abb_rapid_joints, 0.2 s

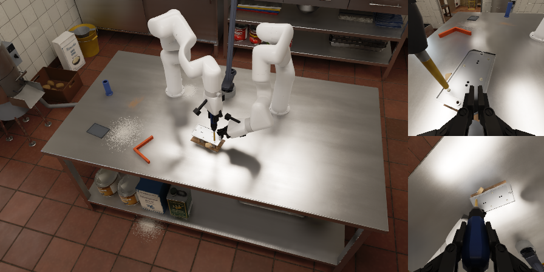R joints 25 12 20 99 -5 69 85, 451 36 1013, 2 0 -100, -61 -79 -2, 32. L joints 76 18 -59 150 106 70 -153, 393 63 840, 10 -88 -47, -99 -11 0, 6. Camera 1519 353 2156, -62 -22 -76, -28 96 -4
T_ROB_R: MoveAbsJ [25.2,11.6,20.1,99.4,-5.2,68.8,84.6], vmax, fine, tool0;
T_ROB_R: g_MoveTo 32.0;
T_ROB_L: MoveAbsJ [75.5,17.9,-59.2,150.2,105.5,69.7,-153.5], vmax, fine, tool0;
T_ROB_L: g_MoveTo 6.1;

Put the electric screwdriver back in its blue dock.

T_ROB_R: MoveAbsJ [25.4,11.8,20.2,96.6,-5.2,71.7,84.6], vmax, fine, tool0;
T_ROB_R: g_MoveTo 0.6;
T_ROB_L: MoveAbsJ [75.6,18.0,-59.1,150.2,105.8,69.6,-153.6], vmax, fine, tool0;
T_ROB_L: g_MoveTo 8.1;
